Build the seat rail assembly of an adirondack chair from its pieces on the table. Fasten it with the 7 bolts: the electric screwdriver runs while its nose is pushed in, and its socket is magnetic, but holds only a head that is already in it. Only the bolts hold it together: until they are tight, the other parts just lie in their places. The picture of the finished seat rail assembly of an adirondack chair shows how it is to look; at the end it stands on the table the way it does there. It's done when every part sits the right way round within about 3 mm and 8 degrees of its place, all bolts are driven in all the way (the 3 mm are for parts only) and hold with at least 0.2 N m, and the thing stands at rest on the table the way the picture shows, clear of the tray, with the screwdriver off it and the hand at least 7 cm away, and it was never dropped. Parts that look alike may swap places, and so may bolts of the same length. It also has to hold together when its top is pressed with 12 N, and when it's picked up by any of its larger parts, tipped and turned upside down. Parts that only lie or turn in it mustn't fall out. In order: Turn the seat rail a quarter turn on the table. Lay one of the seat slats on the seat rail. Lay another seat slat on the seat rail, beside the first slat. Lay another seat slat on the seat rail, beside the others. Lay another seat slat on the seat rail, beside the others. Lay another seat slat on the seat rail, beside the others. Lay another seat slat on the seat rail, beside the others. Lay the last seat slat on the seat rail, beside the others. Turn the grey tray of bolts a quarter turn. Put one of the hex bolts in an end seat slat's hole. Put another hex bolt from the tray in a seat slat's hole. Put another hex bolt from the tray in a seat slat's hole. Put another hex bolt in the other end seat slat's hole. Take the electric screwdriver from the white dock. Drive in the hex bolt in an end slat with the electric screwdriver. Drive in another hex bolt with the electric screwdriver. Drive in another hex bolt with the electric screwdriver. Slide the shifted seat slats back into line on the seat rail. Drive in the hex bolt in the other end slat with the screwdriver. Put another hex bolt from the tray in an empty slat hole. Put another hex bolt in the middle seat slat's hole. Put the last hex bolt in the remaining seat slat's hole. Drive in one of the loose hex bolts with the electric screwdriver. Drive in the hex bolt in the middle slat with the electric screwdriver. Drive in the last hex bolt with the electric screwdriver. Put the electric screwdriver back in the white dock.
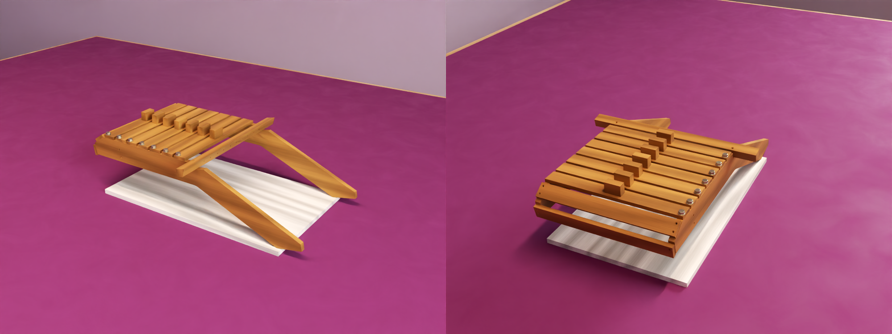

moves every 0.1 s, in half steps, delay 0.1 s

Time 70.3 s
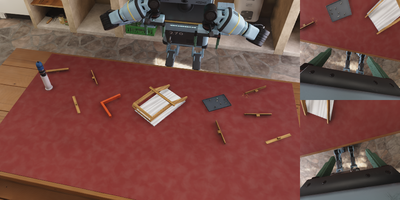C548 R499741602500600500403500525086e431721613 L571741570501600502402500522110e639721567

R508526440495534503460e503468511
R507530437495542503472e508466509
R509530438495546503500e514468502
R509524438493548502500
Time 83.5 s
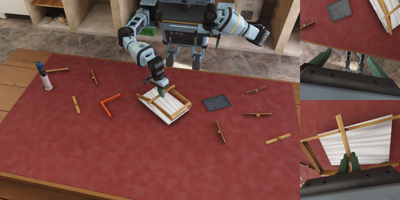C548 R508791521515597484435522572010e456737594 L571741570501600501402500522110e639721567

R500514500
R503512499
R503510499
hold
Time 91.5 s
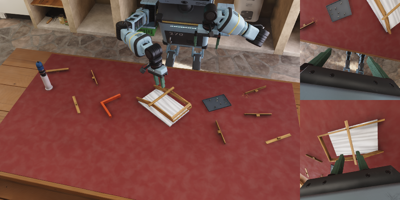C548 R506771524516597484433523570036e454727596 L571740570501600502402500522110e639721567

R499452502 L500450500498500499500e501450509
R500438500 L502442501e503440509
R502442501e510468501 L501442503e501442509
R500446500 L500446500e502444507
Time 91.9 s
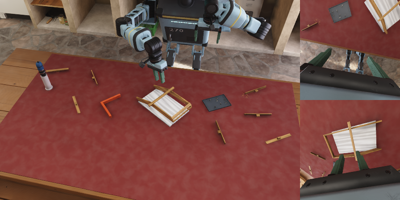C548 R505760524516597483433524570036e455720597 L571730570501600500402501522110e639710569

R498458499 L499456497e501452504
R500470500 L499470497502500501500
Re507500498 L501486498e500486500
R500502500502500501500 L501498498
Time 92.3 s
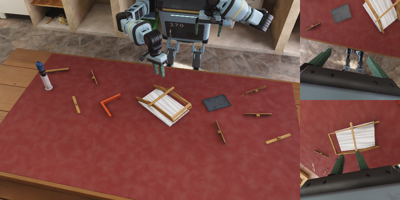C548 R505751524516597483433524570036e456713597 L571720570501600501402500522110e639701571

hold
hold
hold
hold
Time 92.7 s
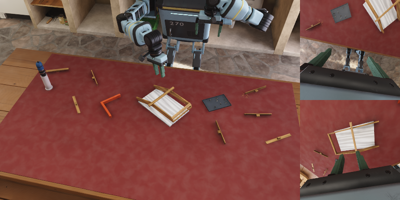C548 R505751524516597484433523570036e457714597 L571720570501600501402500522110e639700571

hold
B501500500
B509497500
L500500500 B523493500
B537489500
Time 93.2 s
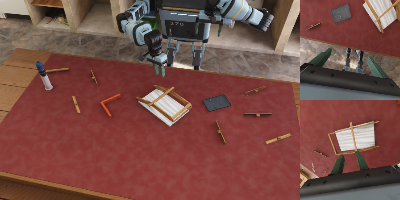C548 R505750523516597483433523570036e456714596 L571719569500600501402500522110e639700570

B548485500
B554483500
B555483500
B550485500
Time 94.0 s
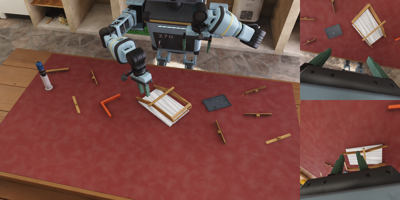C548 R485751487516597484433523570036e437714561 L551720534501600502402500522110e619700536

hold
hold
hold
hold
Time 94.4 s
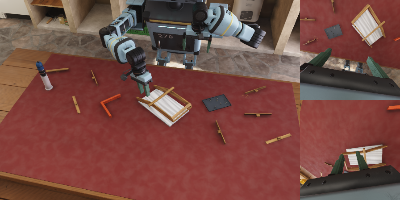C548 R486750488516597483432523570036e437714561 L551719535500600501402500522110e619700535

hold
hold
hold
hold
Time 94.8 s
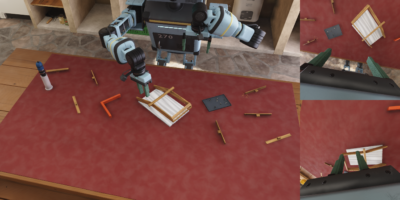C548 R485751488516597483433523570036e437714561 L551719534501600501402500522110e619700535

hold
hold
hold
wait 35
R497502501500500500494
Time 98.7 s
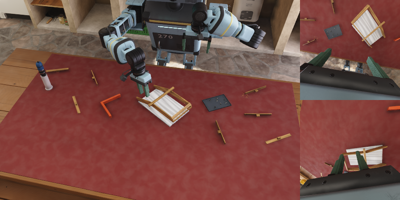C548 R485751488516597483433523570036e437714561 L551719534501600501402500522110e619700535

R486506506
R467512511502502501500
R442522518502504501500
R423528526504504501500
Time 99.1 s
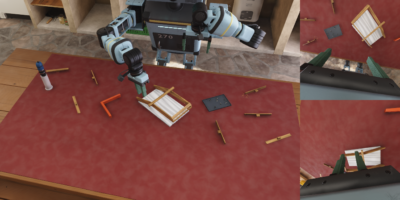C548 R480753489515597484433522571030e434715562 L551719534500600501402500522110e619700535

R408530532504506501500
R406530534506508502500
R406532532505508504500
R411532531505508504500
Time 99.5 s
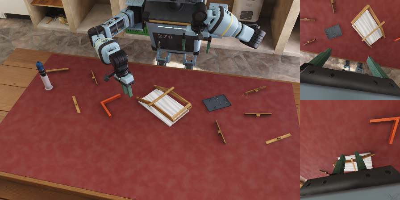C548 R461759496513598486437519575030e420719570 L551719534500600501402500522110e619700535

R408532532507510504500
R403532535507510504500
R403532535507510504500
R403532535507510504500
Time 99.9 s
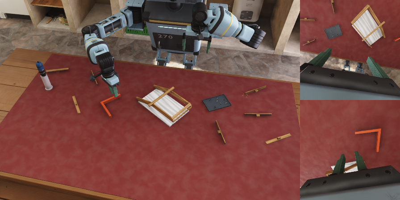C548 R440766503510599489442514580030e409723579 L551719534500600501402500522110e619700535

R406532534507510504500
R405530531505510504500
R407530530505510504500e474502538
R407530530505510504500
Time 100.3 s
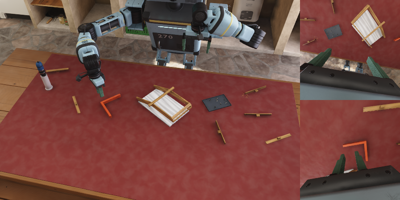C548 R420773511506600493448509585030e401725588 L551719534500600501402500522110e619700535

R407530530505510504500
R404534533507510504500
R406532532505510506500
R411532531505508506500
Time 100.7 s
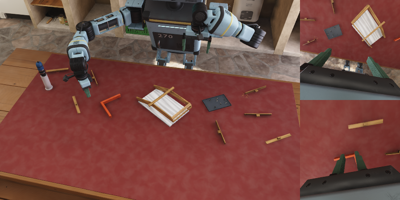C548 R399780517503600497454504589030e397726595 L551720534501600501402500522110e619700535

R413532532503506503500
R417534533503506503500
R427538528501506503500
R445542521501504503500
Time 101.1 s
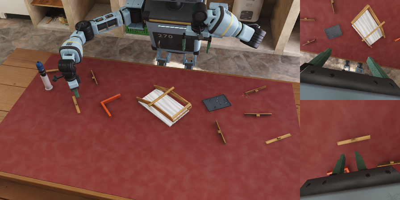C548 R381787524501600500458501591030e394729600 L551719534500600501402500522110e619700535

R470540510
R491534501
R501518498
hold
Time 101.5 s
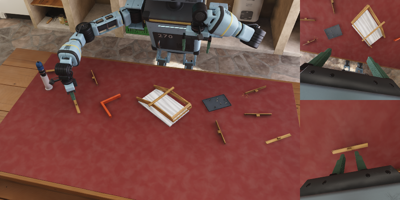C548 R376795526500600500459500591030e394732601 L551719534501600501402500522110e619700535

R500500500
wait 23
R500502500
R503514499
R504530499
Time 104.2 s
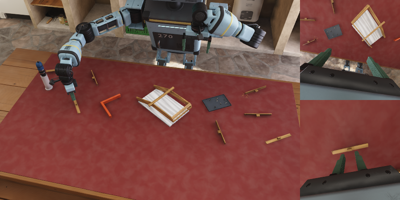C548 R376796526500600500459500591030e394732601 L551719534501600501402500522110e619700535

R505542497
R503548497501500498500
R503544499
R500532500500500500500
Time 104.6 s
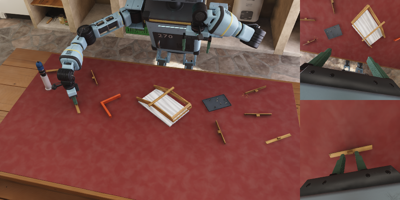C548 R376805526501600501459500591030e396736599 L551719534501600501402500522110e619700535

R498522499
R499516497
R501510498
hold
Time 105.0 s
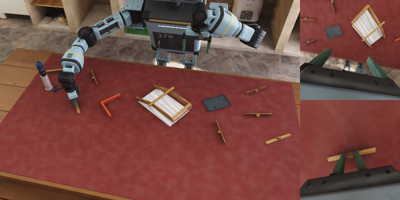C548 R376809525501600501459500591030e397738598 L551719534501600501402500522110e619700535

R500502500
R500500500500500500479
R500500500
hold
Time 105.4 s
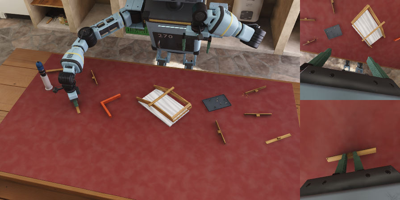C548 R376810525501600501459500591017e397738598 L551719534501600501402500522110e619700535

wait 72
R500498500
R500486500
R502470501
R510452501500496500500
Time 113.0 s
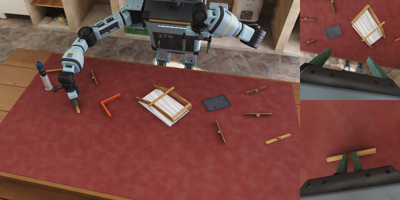C548 R377808525501600500459500591017e397738598 L551719534501600501402500522110e619700535

R521436500500490500500
R539424497500482500500
R553420498500476500500e488462511
R563424499502472501500
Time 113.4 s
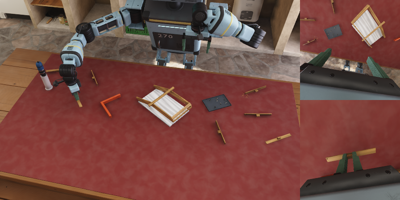C548 R383793525500600500450500587017e394733601 L551719534501600501402500522110e619700535

R567430500503472499500
R572436497501468498500
R576444498501466498500
R580454500500466500500
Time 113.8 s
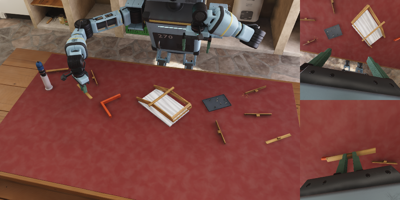C548 R397779525500600500432500573017e393726602 L551719534501600501402500522110e619700535

R582464498500464500500
R585476497501464498500
R585484495501462498500
R587490496500462500500
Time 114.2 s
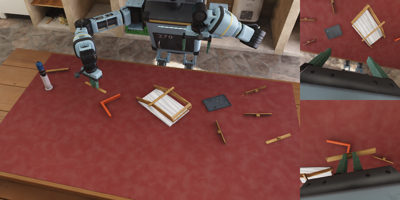C548 R415772524500600500415500553017e395724599 L551719534501600501402500522110e619700535

R589494496500462500500e518492470
R589496498500460500500
R589496498501460498500
R587498498501460498500
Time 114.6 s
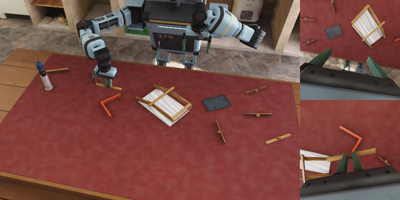C548 R435770524500600500403500525017e398723592 L551719534501600501402500522110e619700535

R583498496500462500500
R583498496500462500500
R585498495500462500500
R587500496500462500500
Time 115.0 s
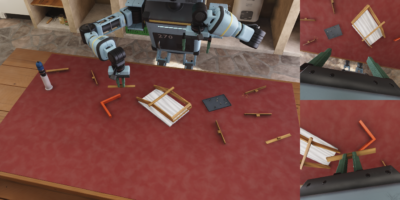C548 R453770523500600501400500496017e405723584 L551719534501600501402500522110e619700535

R587502496498462499500e542494459
R588502494499462497500
R588500492501464498500
R590502494500464500500
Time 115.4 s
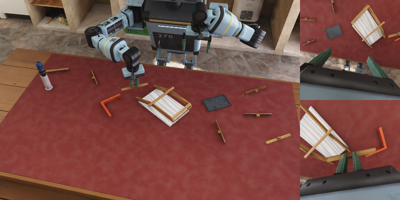C548 R472770521500600500405500468017e414722574 L551719534501600501402500522110e619700535

R590502494498466499500
R592508493500468500500
R595514492500470500500
R592520493500472500500
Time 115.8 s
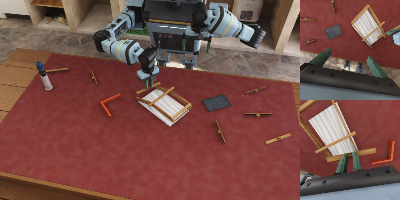C548 R492771520500600501416500445017e427723565 L551719534501600501402500522110e619700535

R585528495498474499500
R570536497498480499500
R552542500500486500500
R530542499
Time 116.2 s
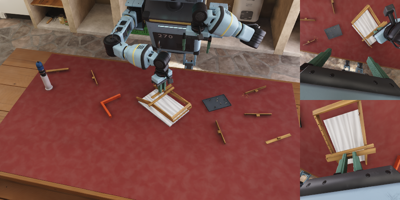C548 R509778519500600500427500432017e441726559 L551719534501600501402500522110e619700535

R511538497
R501524498
R498508499
hold
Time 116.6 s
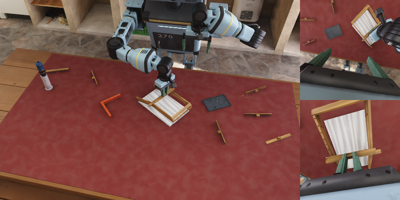C548 R511784518500600500428500431017e445730558 L551719534501600501402500522110e619700535

hold
hold
R500500500
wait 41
R500504500
R499516497500498500500
R499524496
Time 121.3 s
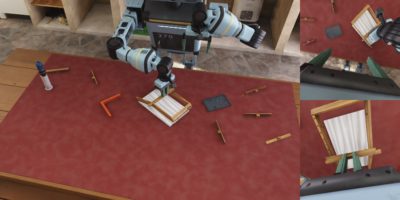C548 R511785518500600500428500431017e445730558 L551719534501600501402500522110e619700535

R499522497
R501516498
R499514497
R499512497
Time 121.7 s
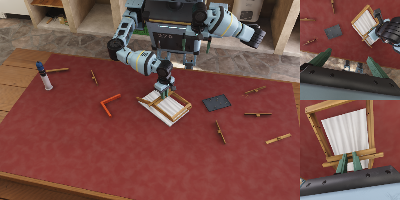C548 R511789518500600500428500430017e445732558 L551719534501600501402500522110e619700535

hold
hold
hold
R500504500500500500514
R500504500500500500508
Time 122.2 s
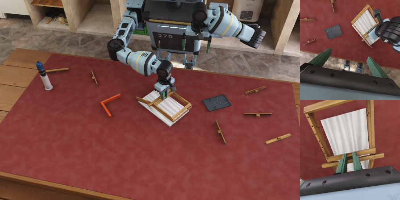C548 R511790518500600500428500430017e445733558 L551719534501600501402500522110e619700535

hold
hold
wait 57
R500498500 L504506495500500500460
R500490500 L509516484500498500460e517500507
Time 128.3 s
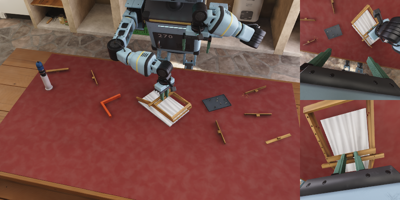C548 R511790518500600500428500430025e445733558 L551720534501600501402500522110e619700535

R502478501e497484497 L516532467500496500460e531494516
R501464503 L526546451500496500460e540492521
R502458501 L532556439500494500460e543490524
R500464500 L534562431500492500467e538498518
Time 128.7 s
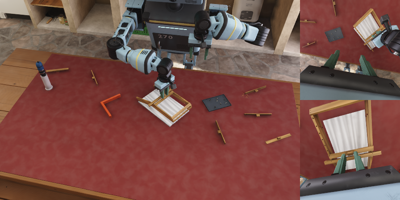C548 R511784518500600500428500430025e445730557 L555727526501600502402500519055e625699538

R499478502 L535566429500490500500
L535566429499490502500
L534566431500490500500
L534562431498488499500
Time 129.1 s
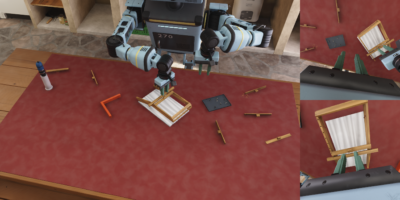C548 R511780518500600500428500430025e445727557 L563742511500600502401499512029e631703540

L533564433498488499500
L535566433498488499500e507526498
Re498504499 L535564433500488500500
L535562433500486500500e497524495
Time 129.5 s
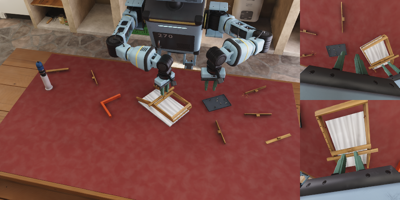C548 R511780518500600500428500430025e445726558 L570755496500600502400500503029e633710539

L535564433500488500500
L532556430497488501500
L535568433498488499500
L536566432498490499500
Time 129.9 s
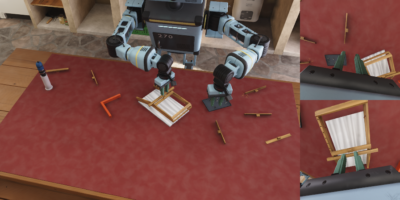C548 R511780518500600500428500430025e445727557 L577769481499600502400499493029e631716537

L536568432498492499500
L533570433500492500500
L529568440500492500500
L523562453498494499500
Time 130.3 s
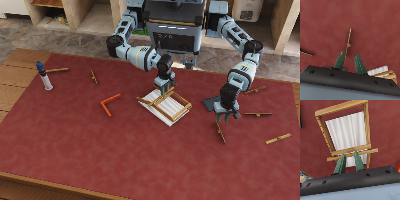C548 R511780518500600500428500430025e445727557 L585784467499600503401499487029e624723533

L516552469
L507544483
L500530492
L499516497
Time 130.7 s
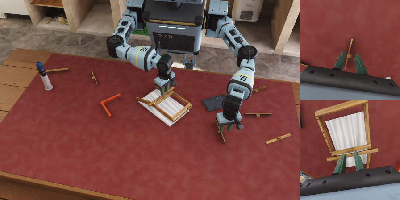C548 R511780518500600500428500430025e445727557 L588795461499600502401499485029e618729531

hold
hold
hold
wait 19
L500508500
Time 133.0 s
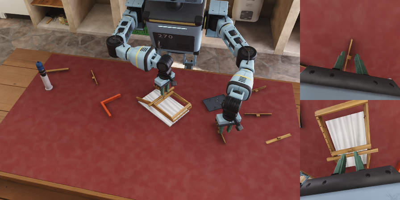C548 R511780518500600500428500430025e445727557 L588796460499600501401499485029e617730531

L500524500501498498500
L502538501
L502548501499500497500
L500546500499500497500
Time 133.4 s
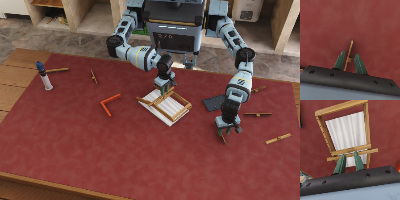C548 R511780518500600500428500430025e445727557 L588802460500600502401500484029e616732531

L497536501
L498524499
L499520502
L499514502
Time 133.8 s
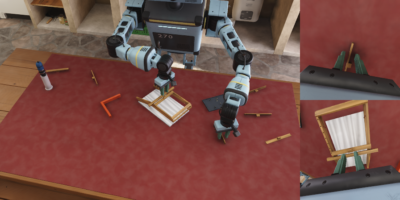C548 R511780518500600500428500430025e445727557 L588809461501600501401501484029e614736531

L500506500
L500502500
hold
hold
L500500500500500500470
